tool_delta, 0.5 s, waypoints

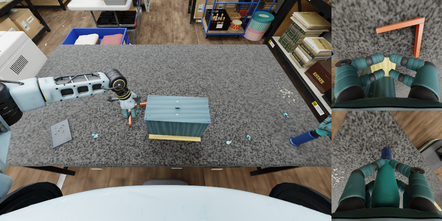R 669 512 223, -1 100 0, -70 0 -71, 7, tips 22 -11 128, 19 12 129, -19 6 127, -19 -7 128. L -153 573 348, 15 99 -1, 5 1 100, 8, tips 19 12 109, 19 -12 109, -19 -12 109, -19 12 109. Base. Head 0 58. Camera 1435, 0 85 53, 100 0 0

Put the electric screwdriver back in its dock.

R499500504500500500493t496521488i500468478m500473480r500527480 L500500500500500500501t500500500i500500500m500500500r500500500 B500500500
